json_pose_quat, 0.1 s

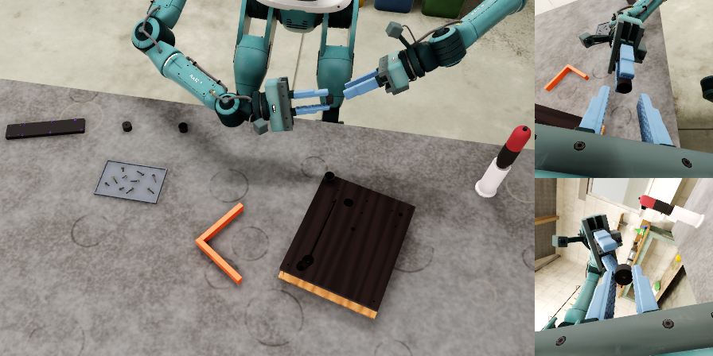R 471 116 930, -14 97 20, 51 24 -83, 21. L 458 170 959, 22 -83 -51, -88 6 -48, 35. Base. Camera 1261 121 1830, -53 -9 -84, -17 99 0
{"right": {"position": [0.471, 0.116, 0.930], "rotation": [0.756, -0.594, -0.221, -0.162], "gripper": 0.021}, "left": {"position": [0.458, 0.170, 0.959], "rotation": [0.176, 0.506, -0.707, 0.462], "gripper": 0.035}, "base": [0.000, 0.000, 0.000]}

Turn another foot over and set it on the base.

{"right": {"position": [0.472, 0.118, 0.933], "rotation": [0.775, -0.581, -0.183, -0.169], "gripper": 0.009}, "left": {"rotation": [0.175, 0.506, -0.707, 0.462]}}
